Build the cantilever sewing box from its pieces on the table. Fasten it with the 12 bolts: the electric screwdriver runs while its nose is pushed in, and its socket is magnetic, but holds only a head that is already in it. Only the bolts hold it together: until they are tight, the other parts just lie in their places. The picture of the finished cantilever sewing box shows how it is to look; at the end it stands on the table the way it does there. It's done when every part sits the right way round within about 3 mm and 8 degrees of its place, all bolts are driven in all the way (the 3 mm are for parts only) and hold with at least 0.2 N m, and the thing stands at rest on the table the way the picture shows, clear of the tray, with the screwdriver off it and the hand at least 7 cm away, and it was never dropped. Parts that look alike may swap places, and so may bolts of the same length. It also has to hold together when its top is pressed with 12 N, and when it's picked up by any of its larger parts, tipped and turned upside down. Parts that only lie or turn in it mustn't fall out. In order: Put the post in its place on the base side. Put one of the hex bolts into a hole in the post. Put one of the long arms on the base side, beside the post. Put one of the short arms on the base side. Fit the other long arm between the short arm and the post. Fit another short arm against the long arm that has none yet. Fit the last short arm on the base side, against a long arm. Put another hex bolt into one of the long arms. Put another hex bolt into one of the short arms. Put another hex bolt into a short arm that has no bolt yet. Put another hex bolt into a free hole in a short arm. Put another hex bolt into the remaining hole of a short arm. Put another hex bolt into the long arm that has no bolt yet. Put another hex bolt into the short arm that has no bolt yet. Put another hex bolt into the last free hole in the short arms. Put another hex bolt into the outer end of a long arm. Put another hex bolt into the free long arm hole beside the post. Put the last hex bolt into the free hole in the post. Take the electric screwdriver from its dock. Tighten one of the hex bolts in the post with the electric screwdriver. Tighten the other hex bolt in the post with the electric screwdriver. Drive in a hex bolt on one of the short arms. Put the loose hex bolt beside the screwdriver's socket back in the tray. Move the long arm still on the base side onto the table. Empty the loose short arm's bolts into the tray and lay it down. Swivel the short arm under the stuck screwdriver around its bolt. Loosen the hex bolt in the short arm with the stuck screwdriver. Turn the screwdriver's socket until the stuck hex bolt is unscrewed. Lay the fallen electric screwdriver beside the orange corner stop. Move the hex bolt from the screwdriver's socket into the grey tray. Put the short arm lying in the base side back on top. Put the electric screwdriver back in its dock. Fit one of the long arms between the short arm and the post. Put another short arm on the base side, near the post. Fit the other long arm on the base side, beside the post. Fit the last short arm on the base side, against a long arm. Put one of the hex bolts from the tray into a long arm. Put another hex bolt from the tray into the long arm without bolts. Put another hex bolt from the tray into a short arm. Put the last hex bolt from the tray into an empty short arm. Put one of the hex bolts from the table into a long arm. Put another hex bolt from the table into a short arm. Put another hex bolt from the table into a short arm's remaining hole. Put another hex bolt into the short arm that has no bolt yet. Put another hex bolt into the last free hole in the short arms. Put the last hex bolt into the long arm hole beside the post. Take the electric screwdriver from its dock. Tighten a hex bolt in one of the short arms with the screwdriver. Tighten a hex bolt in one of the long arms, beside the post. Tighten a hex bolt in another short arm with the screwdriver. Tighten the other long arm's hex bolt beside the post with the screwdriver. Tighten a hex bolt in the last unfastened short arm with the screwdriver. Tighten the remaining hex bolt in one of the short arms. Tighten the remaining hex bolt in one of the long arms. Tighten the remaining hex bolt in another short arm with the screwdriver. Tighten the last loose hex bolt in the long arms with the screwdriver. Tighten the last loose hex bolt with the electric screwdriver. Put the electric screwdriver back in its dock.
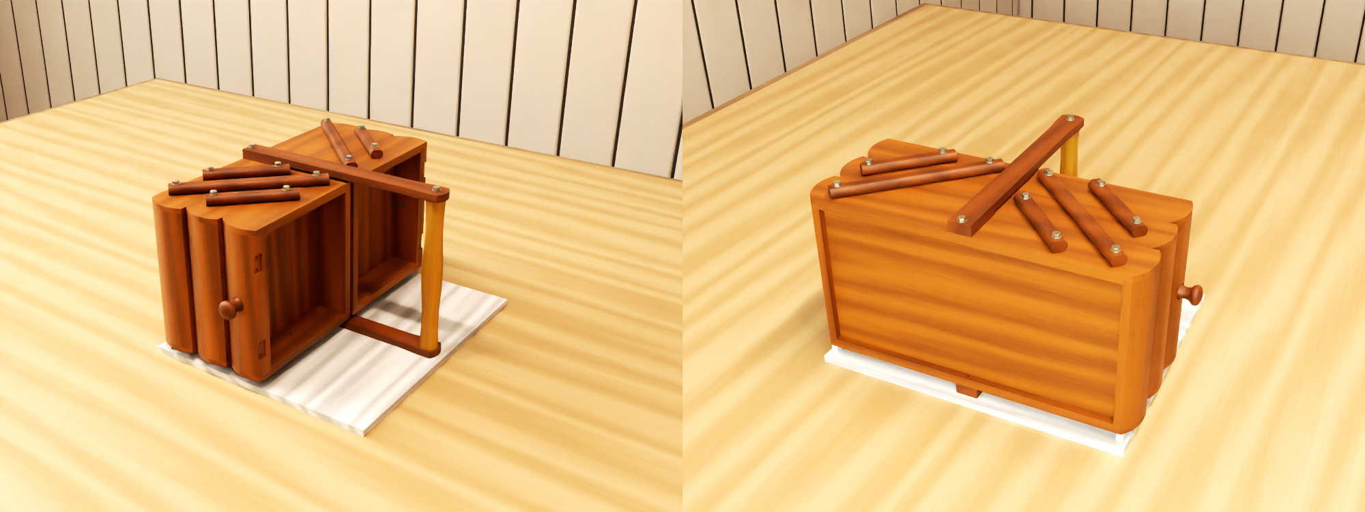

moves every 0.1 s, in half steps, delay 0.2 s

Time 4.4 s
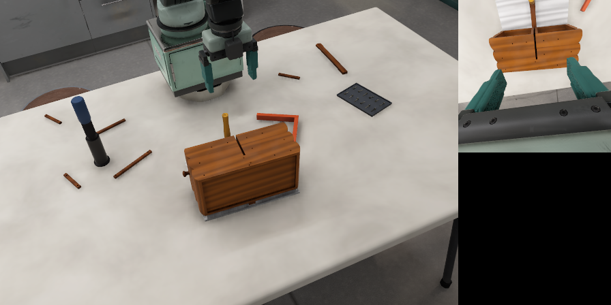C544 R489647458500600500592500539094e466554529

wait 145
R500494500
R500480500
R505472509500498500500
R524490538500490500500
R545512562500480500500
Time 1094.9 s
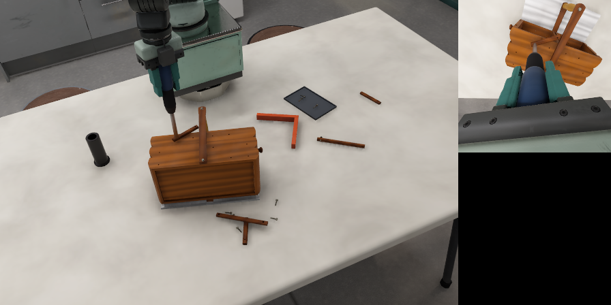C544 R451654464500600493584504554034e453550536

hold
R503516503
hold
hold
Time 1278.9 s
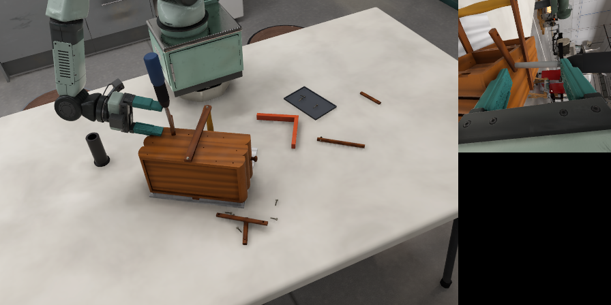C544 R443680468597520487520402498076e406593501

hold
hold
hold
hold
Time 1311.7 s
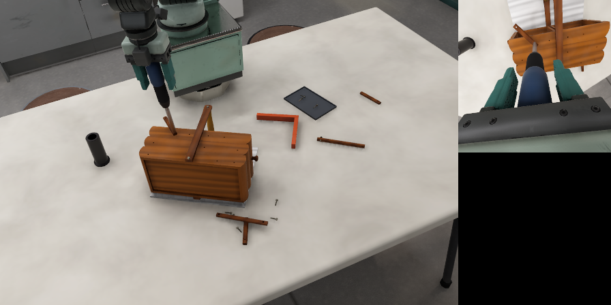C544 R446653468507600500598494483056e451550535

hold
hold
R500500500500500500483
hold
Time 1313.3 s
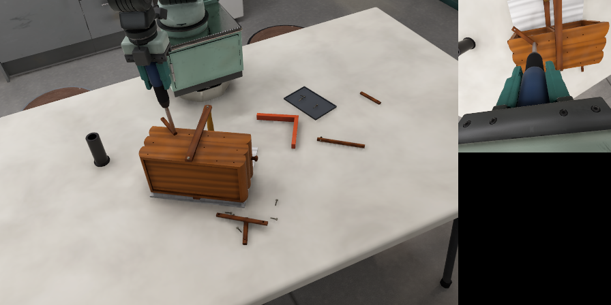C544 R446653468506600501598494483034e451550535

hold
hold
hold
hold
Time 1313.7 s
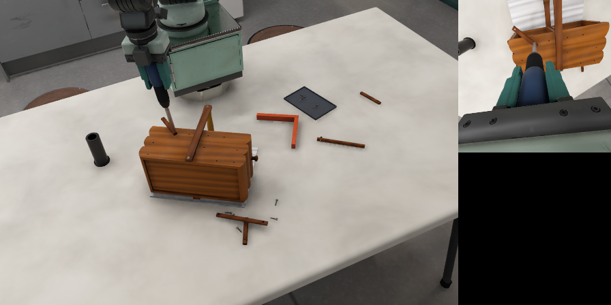C544 R446653468507600501598493483034e451550535

hold
hold
hold
hold
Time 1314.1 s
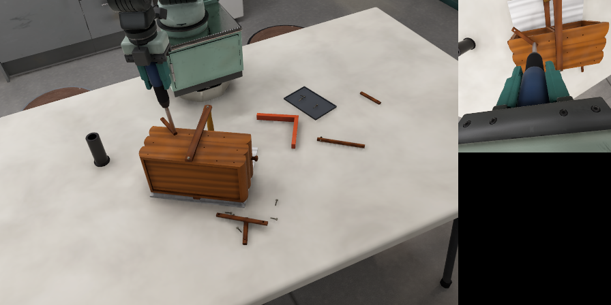C544 R446653468507600501598494483034e451550535

R499500499
hold
hold
hold
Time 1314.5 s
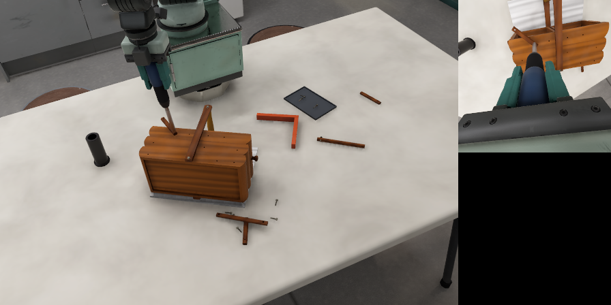C544 R446653468507600501598493482034e451550535

R501502499500500503500
hold
R499502499501500504500
R499502499
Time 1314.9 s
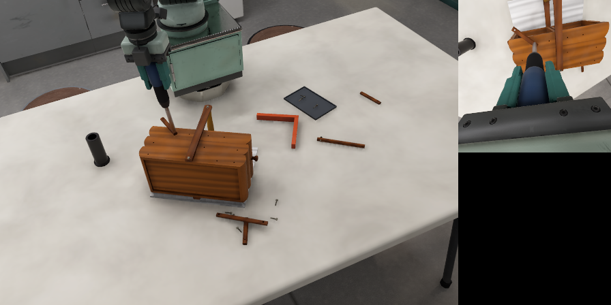C544 R446653468506600501598494482034e451550535

R499502499503500506500
hold
hold
R499502499
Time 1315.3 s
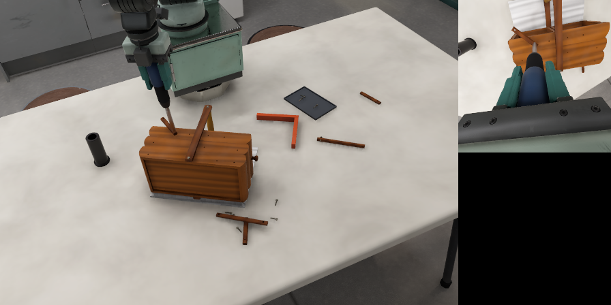C544 R446653467506600503598495483034e451550534

R499502499501500507500
hold
hold
hold
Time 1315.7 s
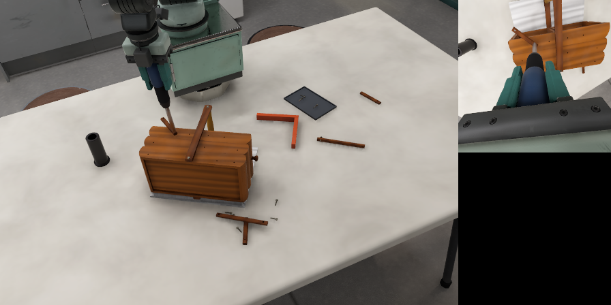C544 R446653467505600503598495482034e451551534

hold
hold
R497502500
hold
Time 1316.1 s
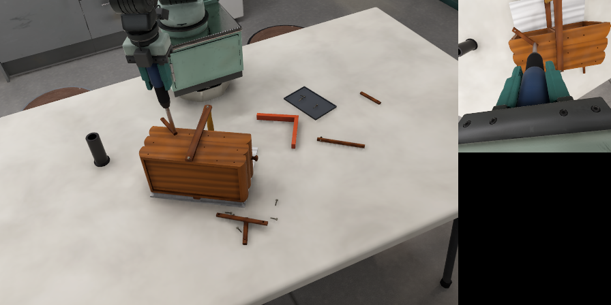C544 R446653467505600503598495482034e451551534

hold
hold
hold
hold
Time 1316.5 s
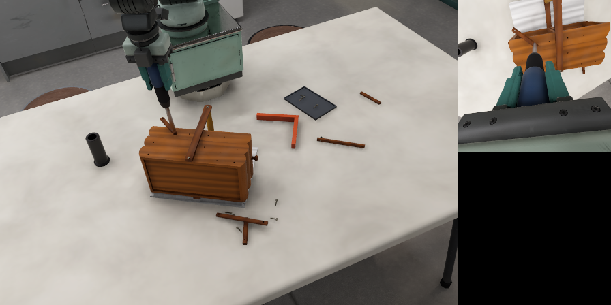C544 R446653467505600503598495482034e451551534

hold
hold
hold
hold
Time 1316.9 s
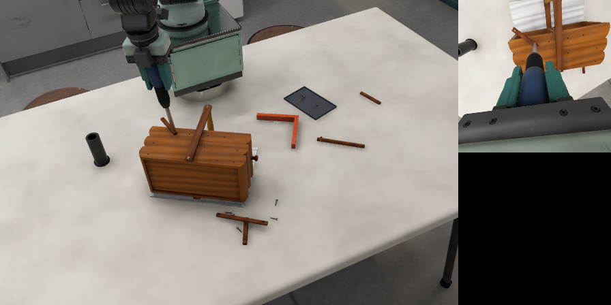C544 R446653467505600503598495482034e451551534

hold
hold
hold
hold
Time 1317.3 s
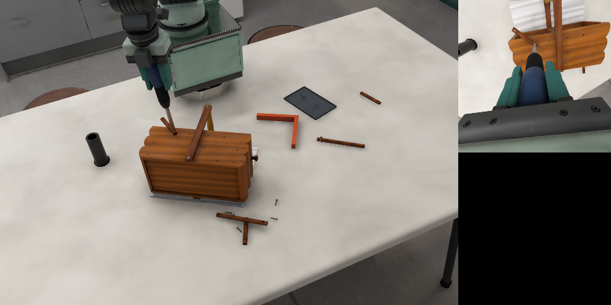C544 R446653467505600503598495482034e451551534

R499502499501500504500
R499502499501500501500
hold
R500502500500500500500
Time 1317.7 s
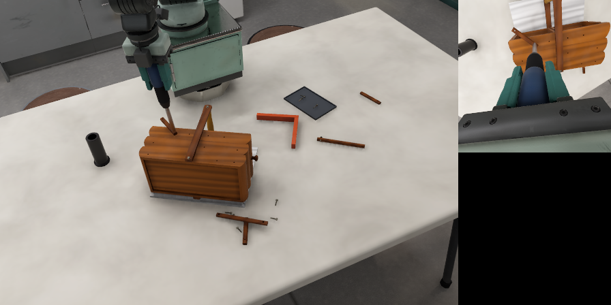C544 R446653467506600504598495482034e451551533

R500506500
R500504500
R501500499
R500502497500500503500
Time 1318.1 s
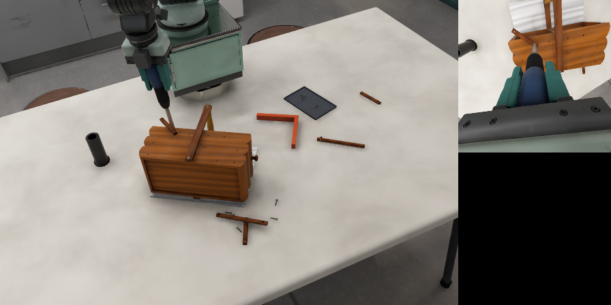C544 R446654467506600504598495482034e451551533

R500502497498500504500
R500502497497498506500
R499502499497500508500
R497502497498500510500
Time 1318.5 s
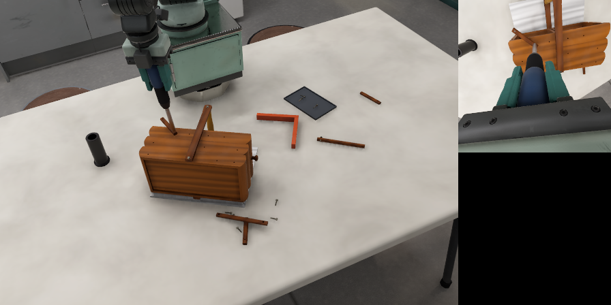C544 R446653467506600504598495482034e451551533

hold
hold
hold
hold
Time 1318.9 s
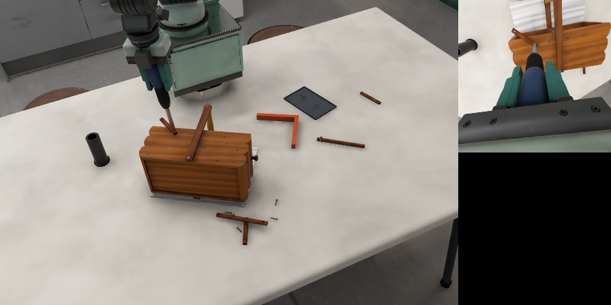C544 R446653467505600504598496482034e451551533

hold
hold
hold
hold
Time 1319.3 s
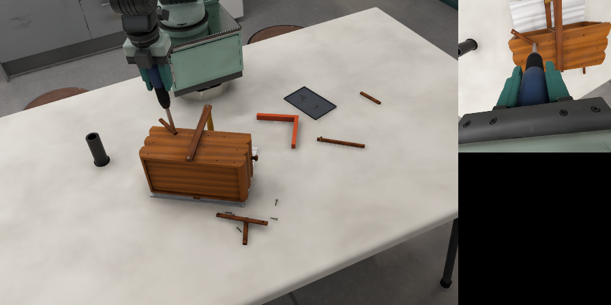C544 R446653467505600504598496482034e451551533

hold
hold
hold
hold
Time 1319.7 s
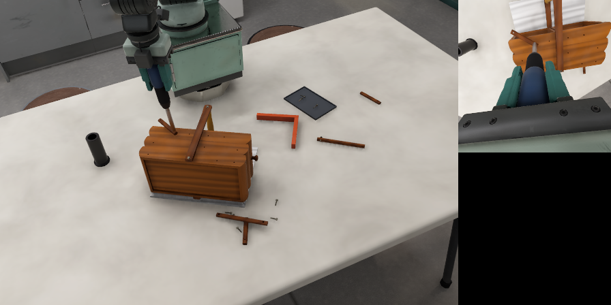C544 R446653467505600504598496482034e452551533

hold
hold
hold
hold
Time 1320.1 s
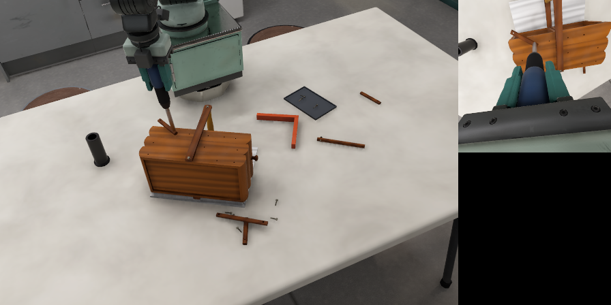C544 R446653467504600504598496482034e452551533

R497502500501500504500
R496502498503500503500
R497502500503500503500
R499502501503500500500
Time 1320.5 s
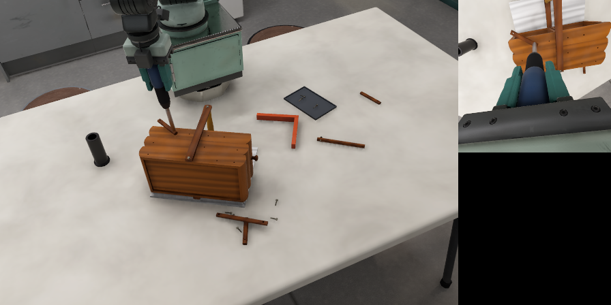C544 R446653467505600504598495482034e451551532

hold
R500502500503498497500
hold
hold
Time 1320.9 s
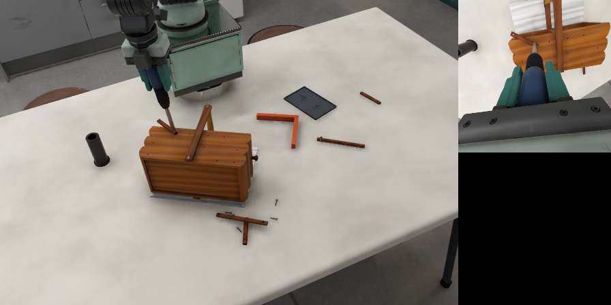C544 R446653467506600505598495482034e451551532

R503502500501500501500
hold
R500502500
hold
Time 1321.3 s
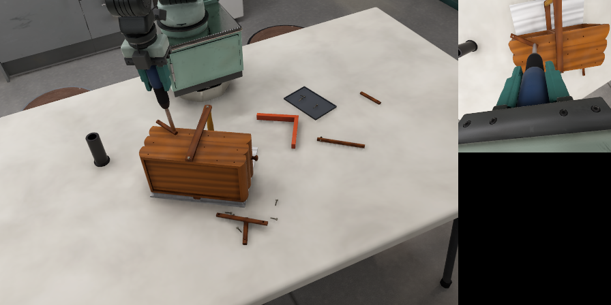C544 R446653467506600507598495483034e451552531

hold
hold
hold
hold
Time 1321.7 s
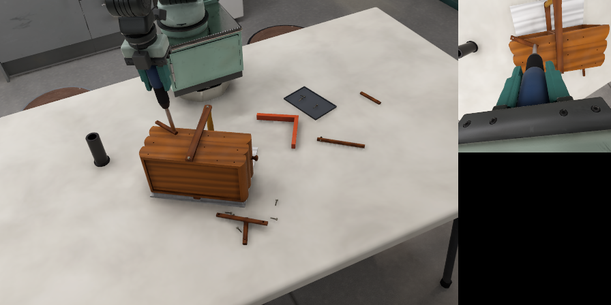C544 R446653467507599507598495483034e451552531

hold
hold
hold
hold
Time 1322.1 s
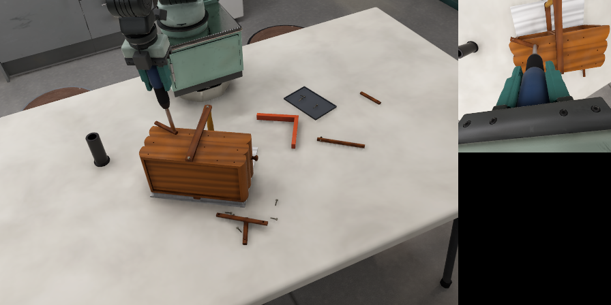C544 R446653467506599508598495483034e451552531

hold
hold
hold
hold
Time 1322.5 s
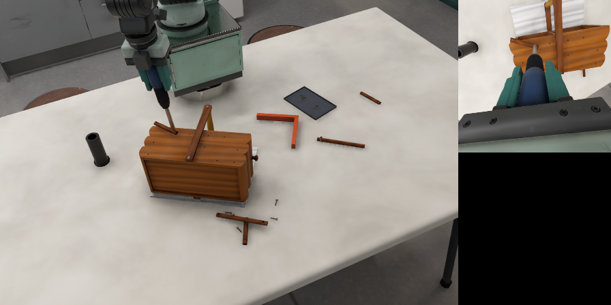C544 R446653467507599508598495483034e451552531

hold
R502502496499500501500
R500502497500500503500
R500502497
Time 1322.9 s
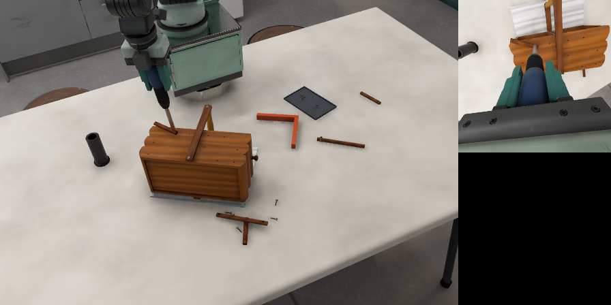C544 R446653467507599508598495483034e451552531

R500502497501502501500
hold
R501504499500500503500
hold
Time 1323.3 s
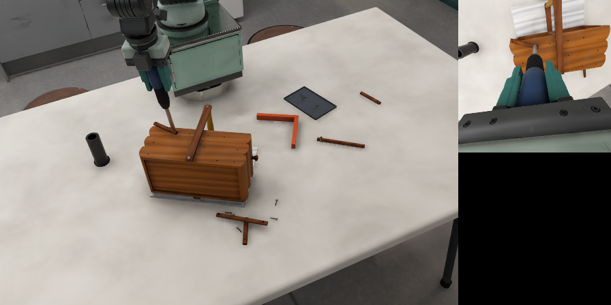C544 R446653466506599509598496482034e451552530

hold
hold
R500502497498500504500
hold
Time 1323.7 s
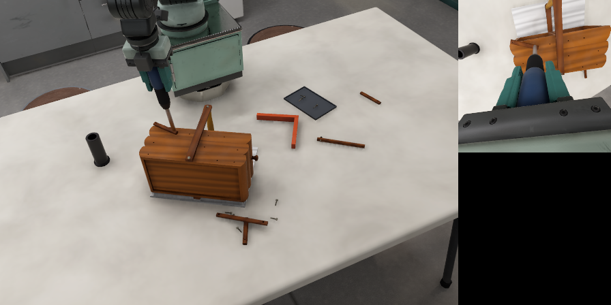C544 R446653466506599510598496482034e452552530

hold
hold
hold
hold
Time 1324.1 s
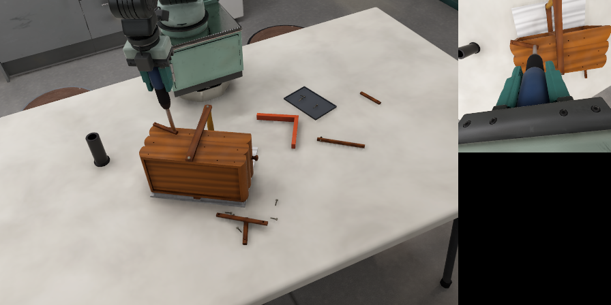C544 R447653466505599509598497482034e452552530

hold
hold
hold
hold
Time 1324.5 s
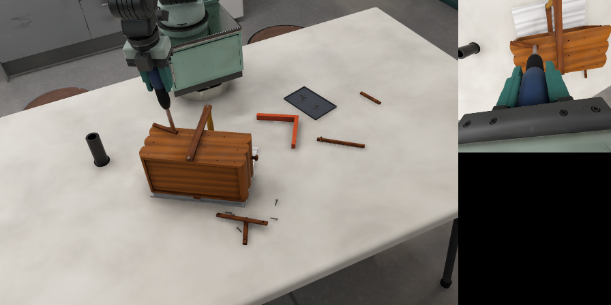C544 R447653466505599510598497482034e452552530

hold
hold
hold
hold
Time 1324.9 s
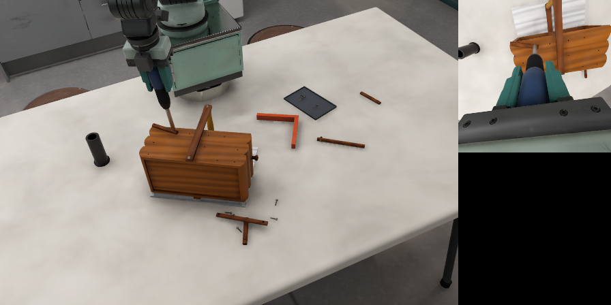C544 R447653466505599510598497482034e452552530

hold
hold
hold
hold
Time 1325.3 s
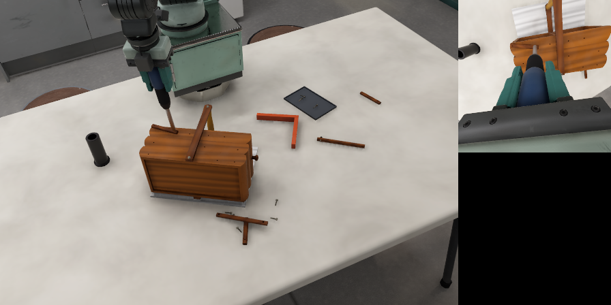C544 R447653466505599510598497482034e452552530

hold
R500502500501500501500
R501502499501500504500
R503502500501500504500
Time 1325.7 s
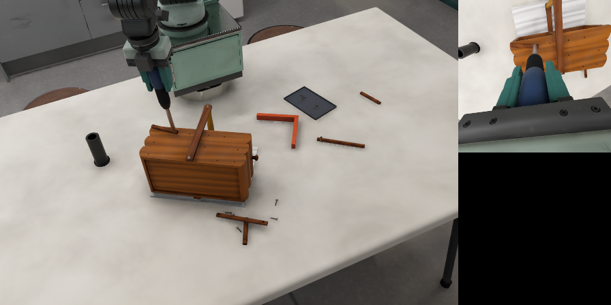C544 R447653466505599510598497482034e452552529

hold
R500502500503500503500
hold
R500504500
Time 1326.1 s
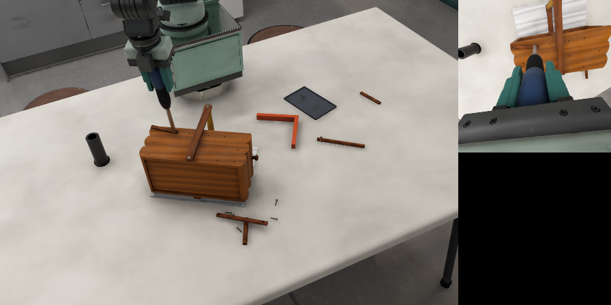C544 R447653466504599511598498482034e452553529

hold
R500504500501500504500
R500502500
R500502500
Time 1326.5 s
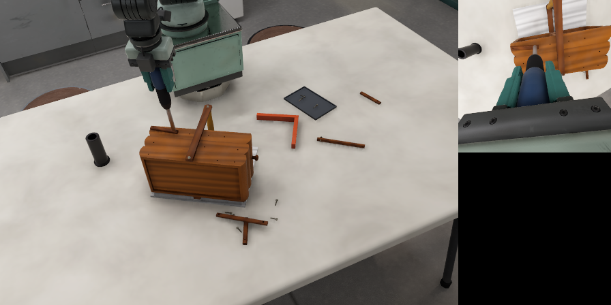C544 R447653466503599512598499482034e453553529

R500502500
hold
R500502500500498503500
hold
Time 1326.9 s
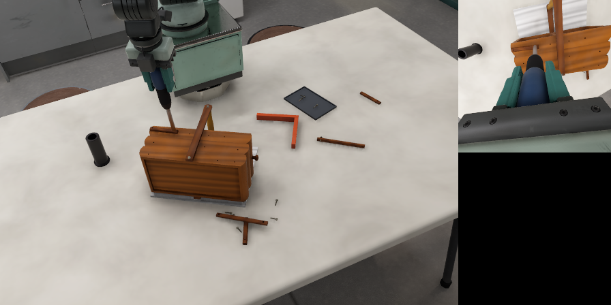C544 R448653466502599512598500482034e453553529

R501504499498500504500
hold
R500504500
R499502499
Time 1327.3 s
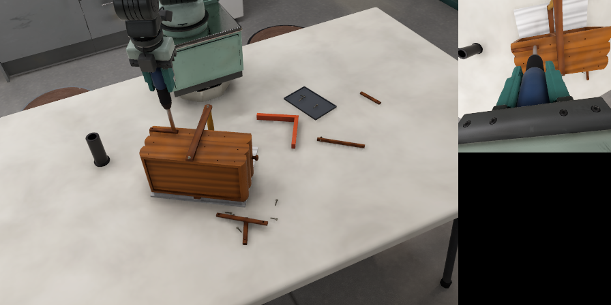C544 R448653466501599511598501482034e453553529

hold
hold
hold
hold
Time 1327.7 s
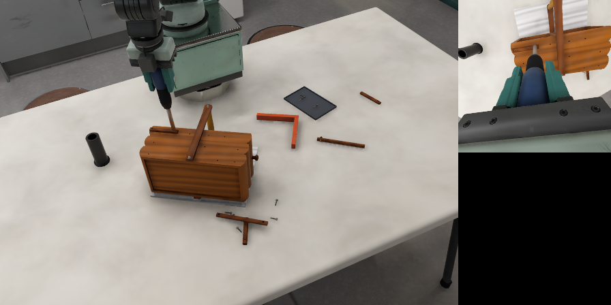C544 R448653466501599512598501482034e453553529

hold
hold
hold
R497504500
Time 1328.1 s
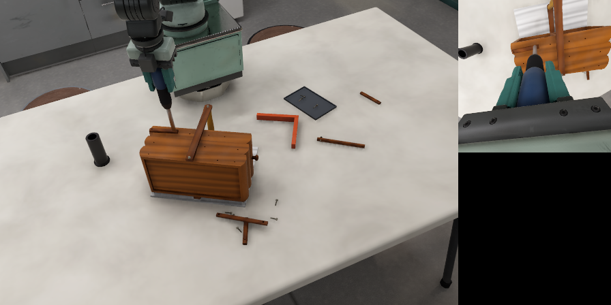C544 R448653466501599512598501482034e453553529

hold
R500502500
hold
R500502500503500503500
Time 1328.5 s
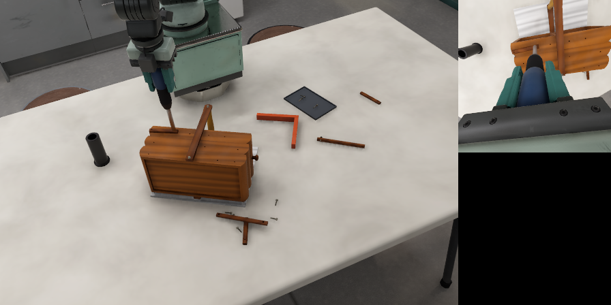C544 R448653466502599512598500482034e453553529

R503502500504500504500
R503502500504500504500
R503502500504498504500
R503502500505498506500
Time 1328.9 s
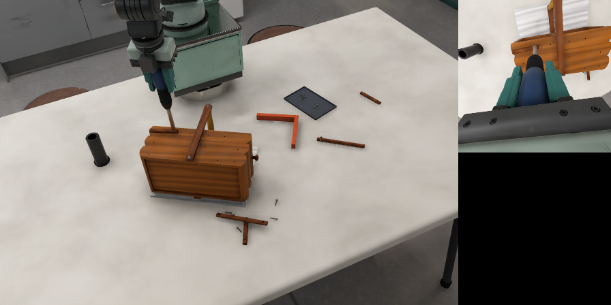C544 R448653466501599514598502482034e454553528

R503502500505500506500
hold
R501504501504500504500
hold
